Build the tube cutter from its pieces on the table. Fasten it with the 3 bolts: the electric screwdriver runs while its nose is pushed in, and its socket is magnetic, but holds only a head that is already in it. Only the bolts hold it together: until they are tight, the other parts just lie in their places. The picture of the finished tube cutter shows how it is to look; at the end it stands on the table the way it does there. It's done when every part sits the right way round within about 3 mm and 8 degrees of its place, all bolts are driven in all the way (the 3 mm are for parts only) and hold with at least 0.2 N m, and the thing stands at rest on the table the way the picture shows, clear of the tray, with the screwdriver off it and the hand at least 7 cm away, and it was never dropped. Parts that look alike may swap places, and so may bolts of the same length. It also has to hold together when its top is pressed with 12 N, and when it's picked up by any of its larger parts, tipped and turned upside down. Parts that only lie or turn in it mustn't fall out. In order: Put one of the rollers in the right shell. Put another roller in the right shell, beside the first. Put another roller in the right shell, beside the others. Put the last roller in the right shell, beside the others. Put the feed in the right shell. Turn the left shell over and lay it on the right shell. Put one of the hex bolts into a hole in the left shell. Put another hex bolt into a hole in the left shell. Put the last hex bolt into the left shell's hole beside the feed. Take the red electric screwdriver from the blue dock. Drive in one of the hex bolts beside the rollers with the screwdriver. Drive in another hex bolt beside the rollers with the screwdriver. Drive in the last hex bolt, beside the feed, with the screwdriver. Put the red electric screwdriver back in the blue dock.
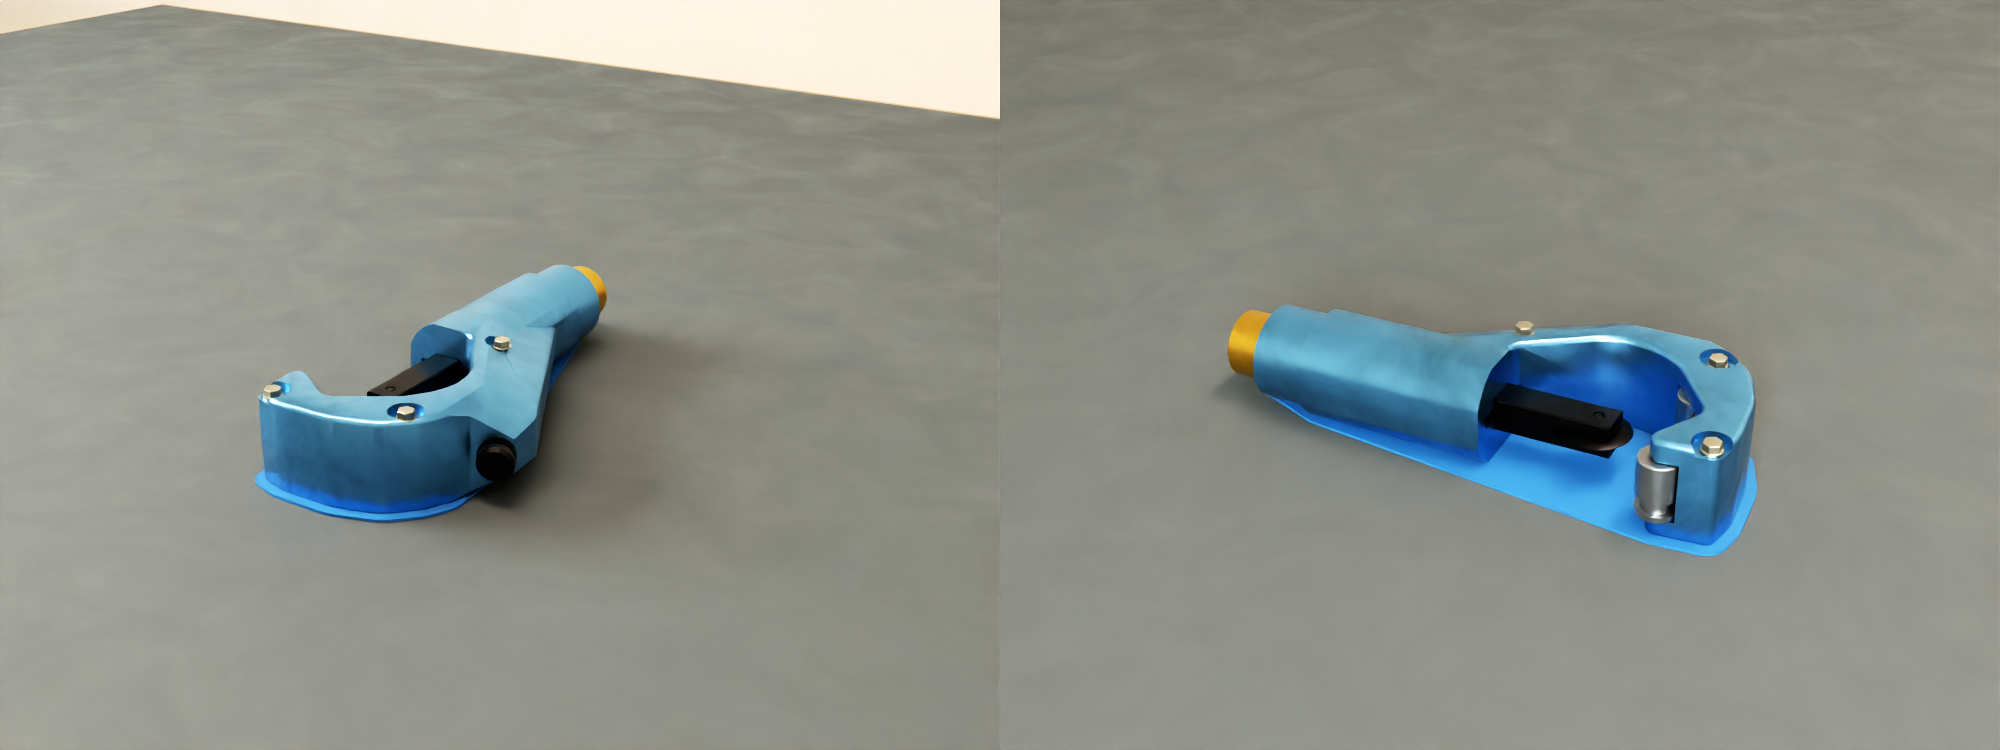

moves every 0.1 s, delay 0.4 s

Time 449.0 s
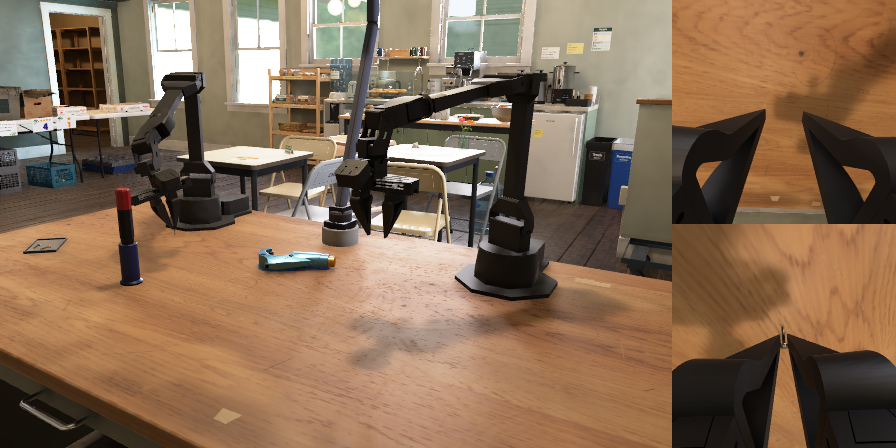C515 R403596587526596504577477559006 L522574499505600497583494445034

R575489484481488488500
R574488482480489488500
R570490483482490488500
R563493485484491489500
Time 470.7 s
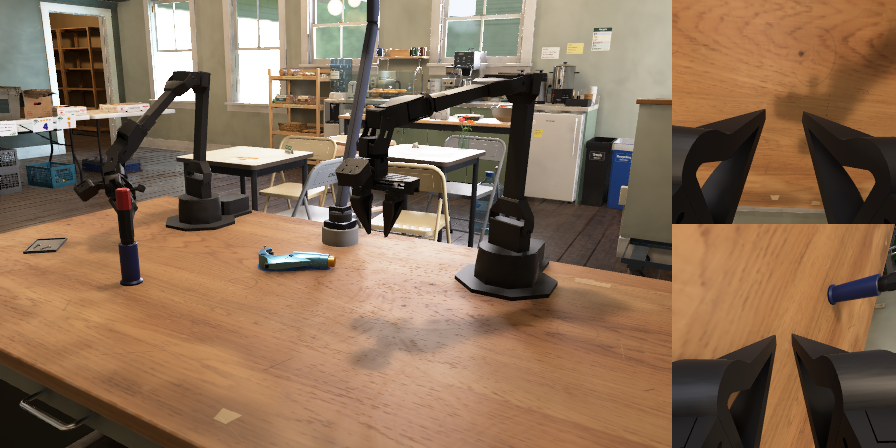C515 R370596593530575441498439421014 L522574499505600496583494445034

R463499502502522488500
R464500503502522488500
R463500503502522488500
R464500503502522488500
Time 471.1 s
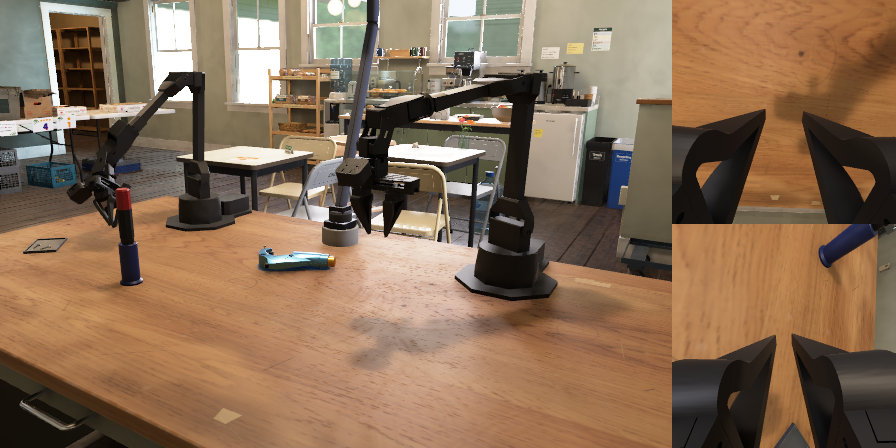C515 R359597595526574438471445422014 L522574499505600496583494445034

R464499504501522489500
R464499504501522489500
R463498504501522489500
R462498504501522488500
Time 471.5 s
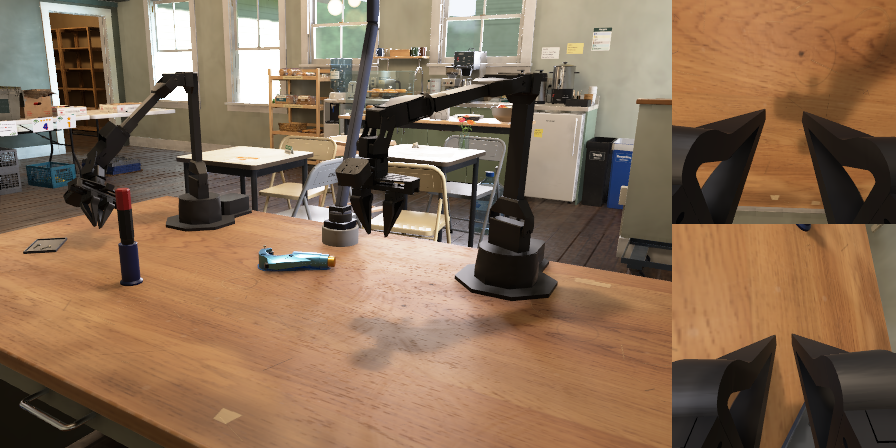C515 R349598596521574436446454430014 L522574499504600496583494445034

R461497505500522489500
R460498505500522489500
R460498504500522489500
R460498504500522488500
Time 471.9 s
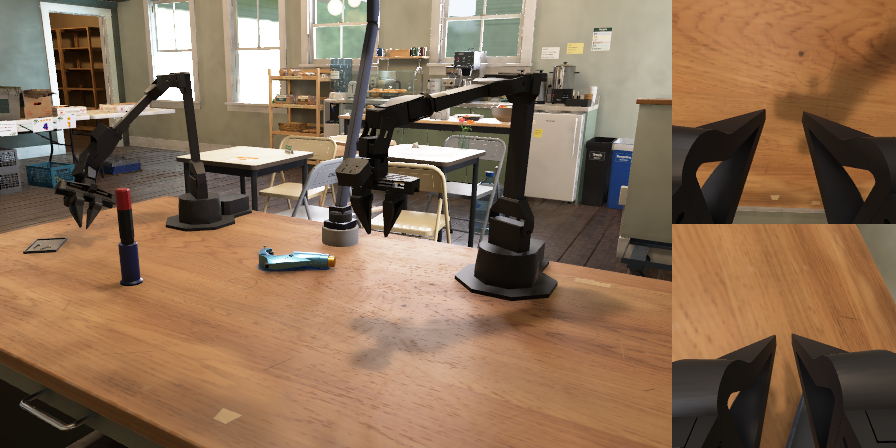C515 R339599598515573434425465444014 L522574499504600496583494445034

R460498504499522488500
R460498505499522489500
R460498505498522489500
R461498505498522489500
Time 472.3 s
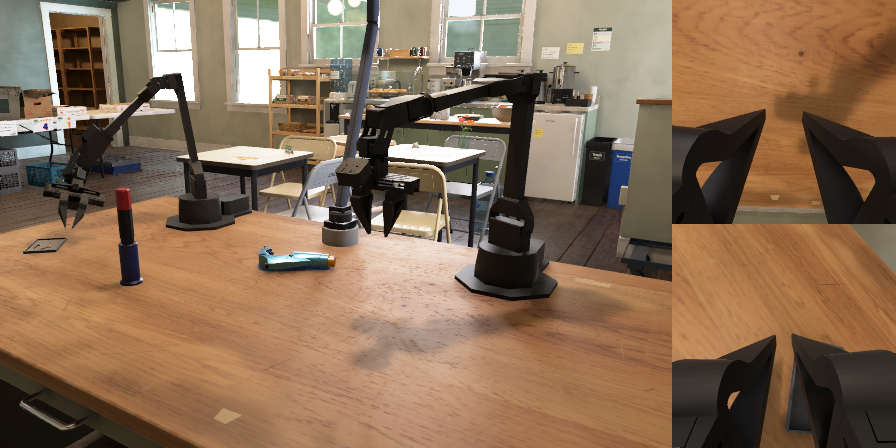C515 R330599600510573432411476461014 L522574499504600496583494445034

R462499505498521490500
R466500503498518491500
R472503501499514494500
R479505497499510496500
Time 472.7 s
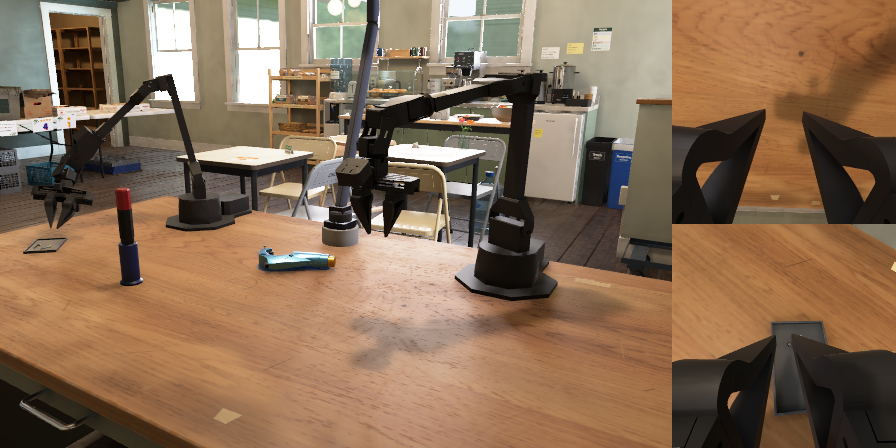C515 R318600602504572431401491486014 L522574499504600496583494445034

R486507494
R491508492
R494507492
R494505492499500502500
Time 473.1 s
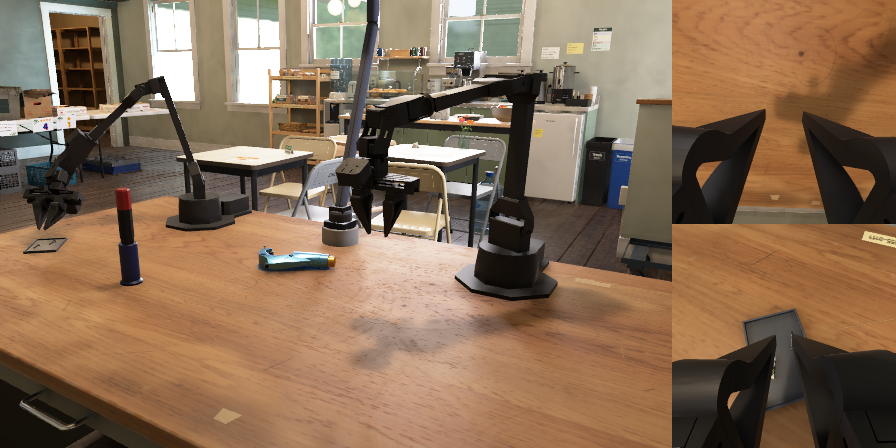C515 R310602603499571430400502504014 L522574499504600496583494445034

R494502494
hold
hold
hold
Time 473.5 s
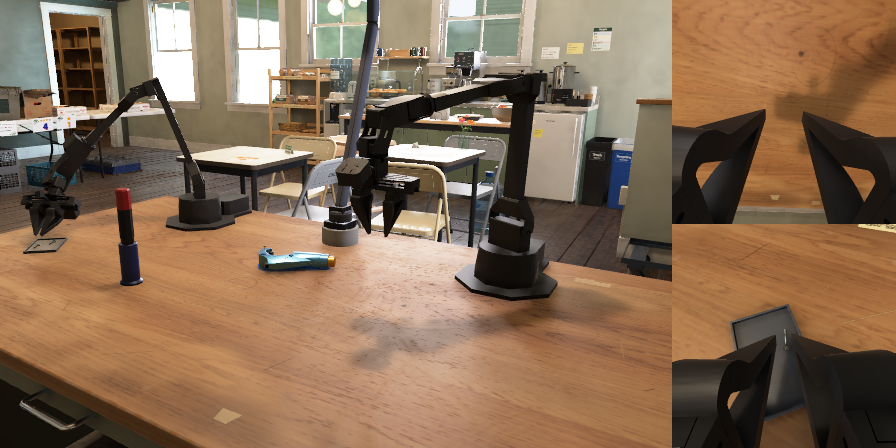C515 R308606601498571430400504508014 L522574499504600496583494445034

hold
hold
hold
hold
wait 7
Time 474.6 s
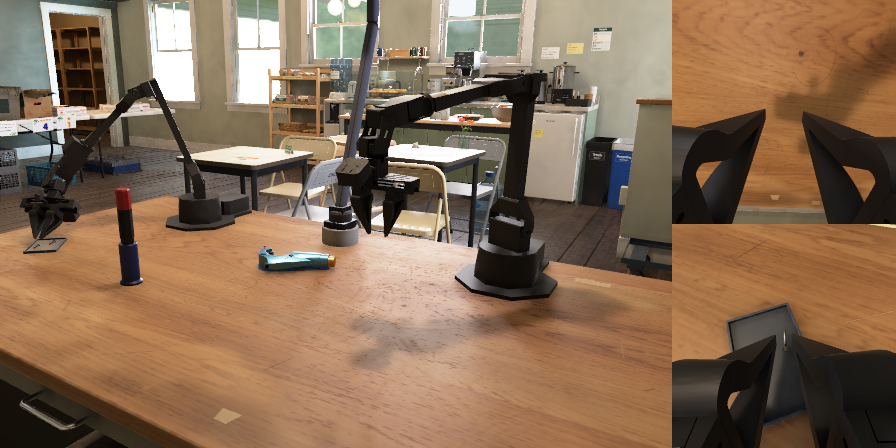C515 R308607601498571430400504507014 L522574499504600496583494445034

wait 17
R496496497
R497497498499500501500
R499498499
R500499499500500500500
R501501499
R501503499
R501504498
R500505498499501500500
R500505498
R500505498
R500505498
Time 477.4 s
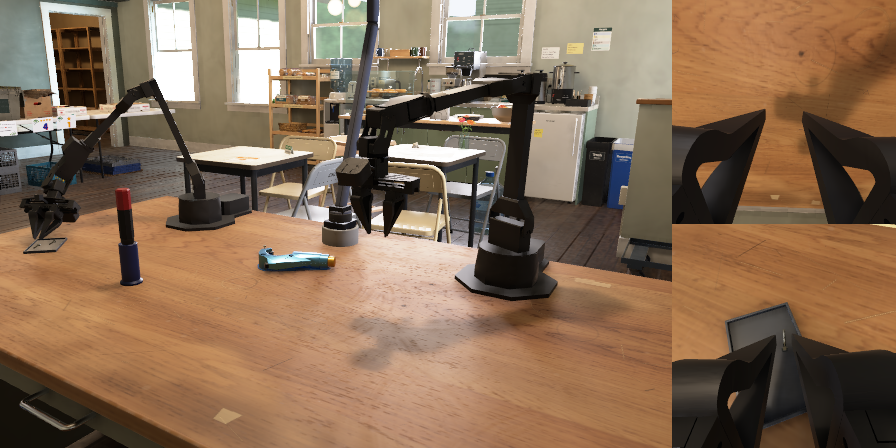C515 R308608601498571430400504507014 L522574499504600496583494445034

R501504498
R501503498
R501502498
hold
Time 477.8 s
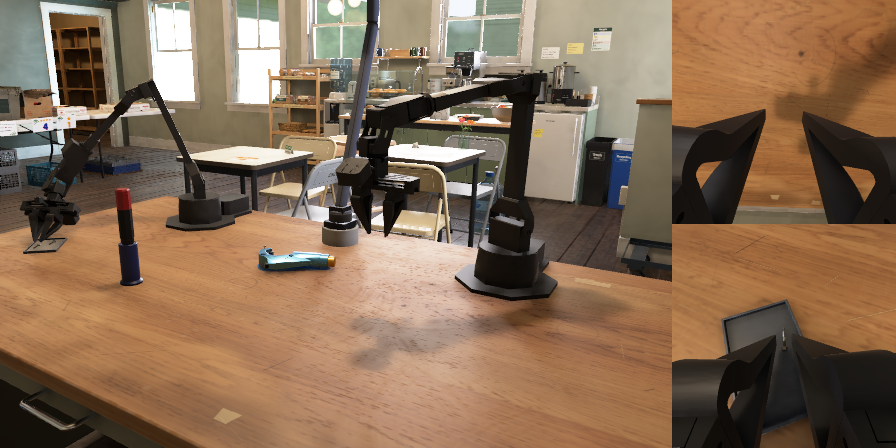C515 R308609600498571430400504508014 L522574499504600496583494445034

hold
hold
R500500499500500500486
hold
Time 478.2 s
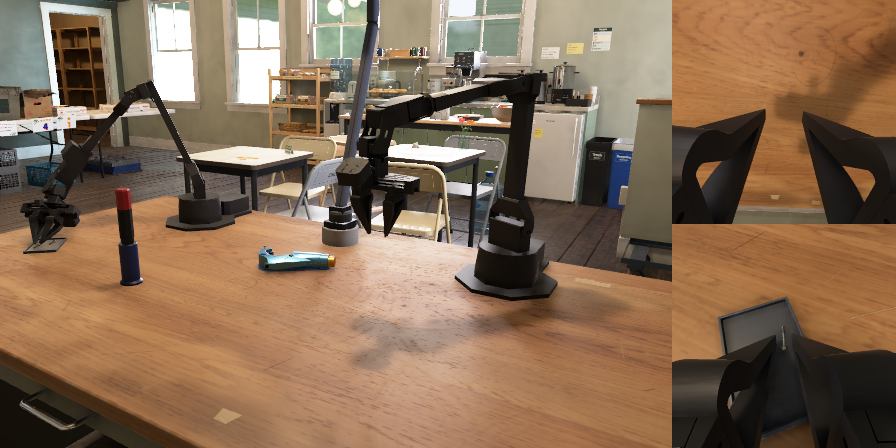C515 R308611600497571430400504508014 L522574499504600496583494445034

hold
hold
hold
hold
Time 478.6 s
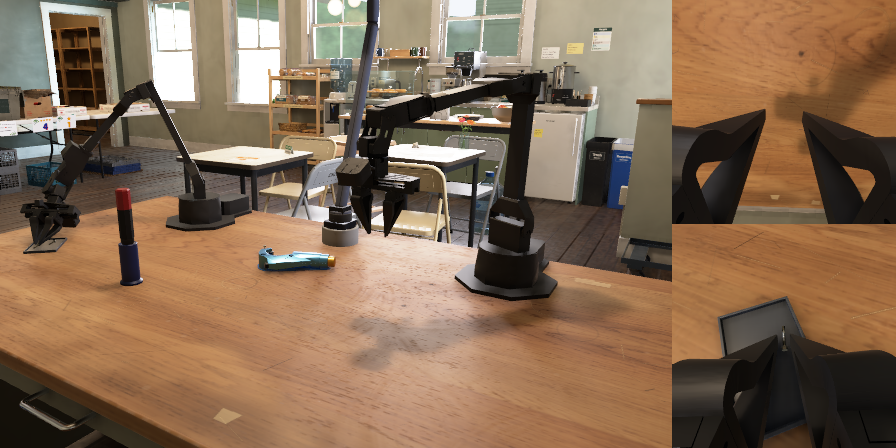C515 R308611600498571429400504508007 L522574499504600496583494445034

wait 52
R498493499499500502500
R496483497498500504500
R495475496498500505500
R495468496
R498462496499498505500
R503461496500495506500
R512464494502490506500
R523470493504486507500
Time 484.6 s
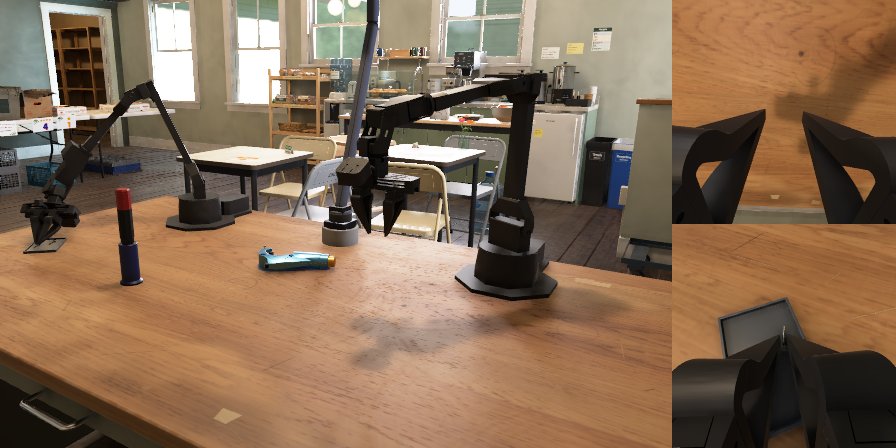C515 R308610600497571429400504508006 L522574499504600496583494445034

R532476492506481508500
R537481491507479509500
R541484491508477509500
R541485491507476509500
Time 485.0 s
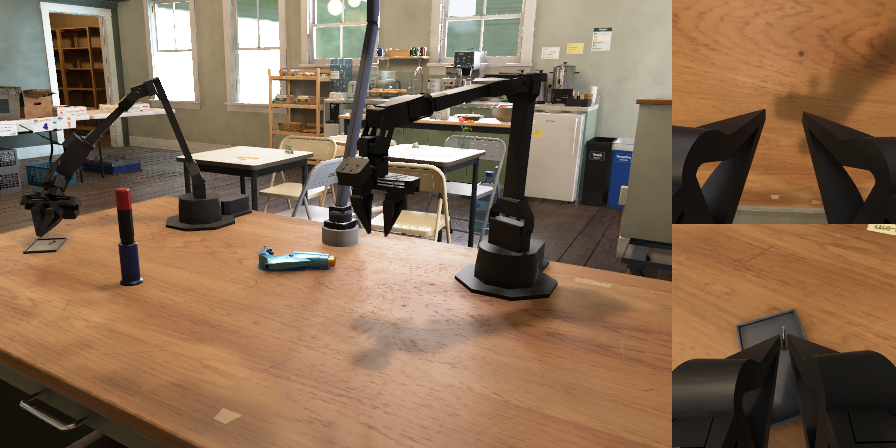C515 R311605600500573431400503503006 L522574499504600496583494445034

R542485491507476510500
R542485491507476510500
R542485491507476511500
R541485491506476511500
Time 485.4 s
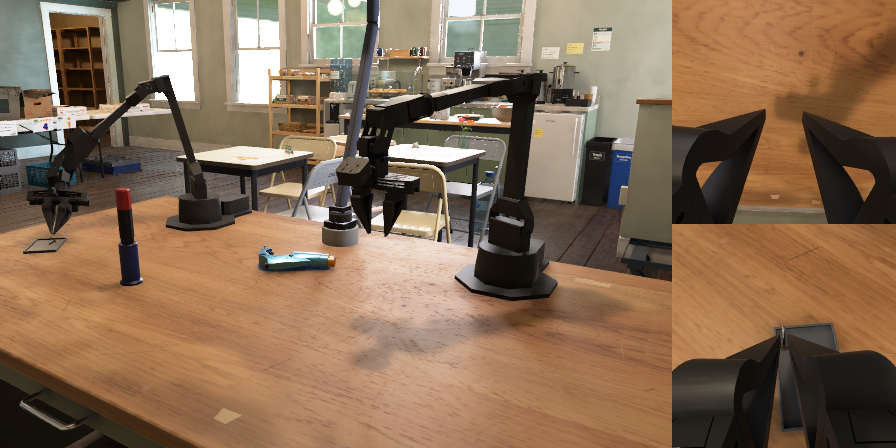C515 R322603597510579439402498481006 L522574499504600496583494445034

R540486491505477512500
R539486491505477512500
R539487491505477512500
R538487491504477513500
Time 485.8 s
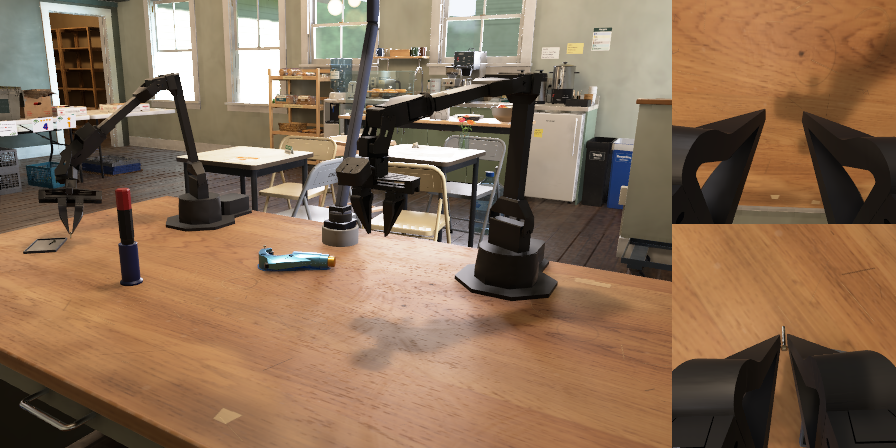C515 R335602595518585450410493456006 L522574499504600496583494445034

R539487490504477513500
R539487490503477513500
R539488490502477513500
R538488489502477513500
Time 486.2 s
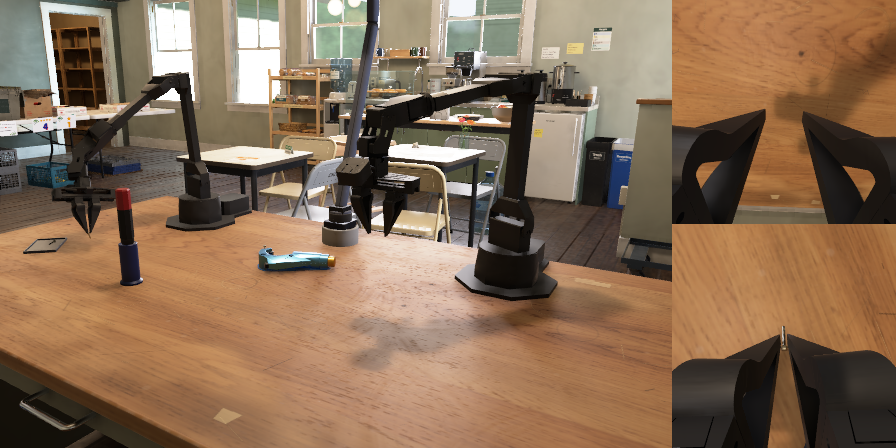C515 R346601593520590461423490437006 L522574499504600496583494445034

R537488489501477513500
R537488488501477513500
R537488489500477514500
R538487490499477514500
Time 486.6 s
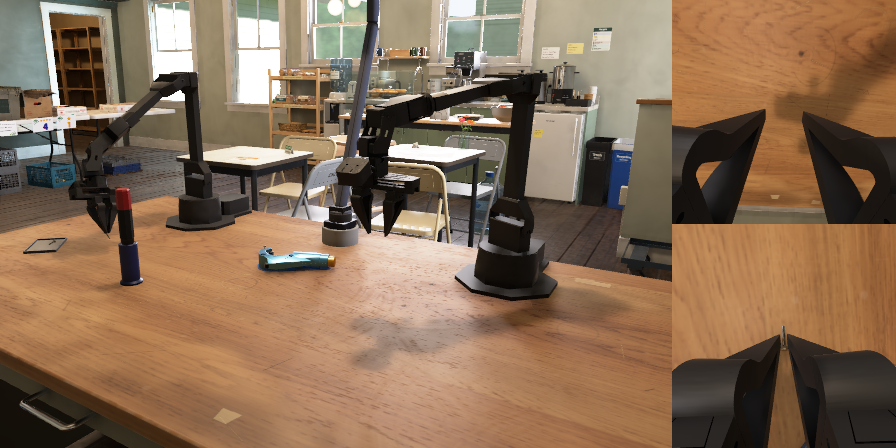C515 R359600591518594472445486418006 L522574499504600496583494445034

R538485488498477514500
R538483485497477514500
R538483483497477513500
R538486483497477513500
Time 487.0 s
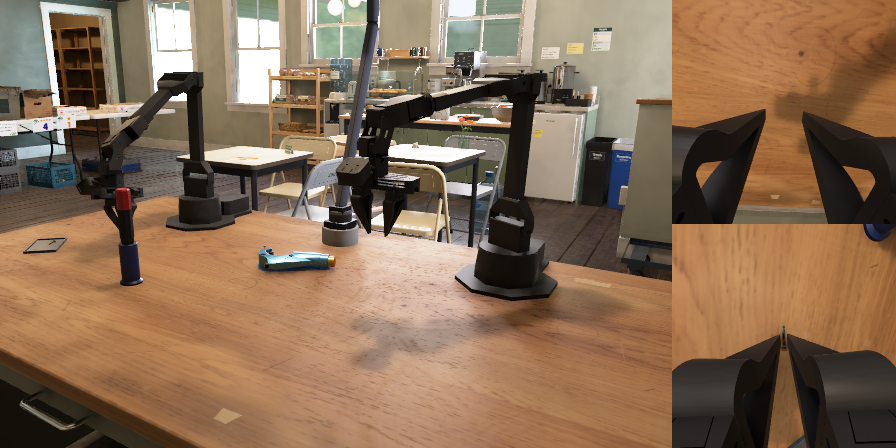C515 R371599588512597480468485406006 L522574499504600496583494445034

R538488482497476513500
R539490483497476513500
R541491483497476513500
R542491484497477512500
